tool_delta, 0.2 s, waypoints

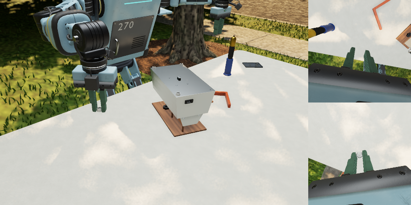R -154 379 617, 0 100 0, 100 0 -8, 16. L 331 323 1282, -1 100 0, -75 0 -66, 25. Base. Camera 620, 1 51 86, 100 -1 0

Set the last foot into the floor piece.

R500500500500500500498 L500499500500500500500 B502513501
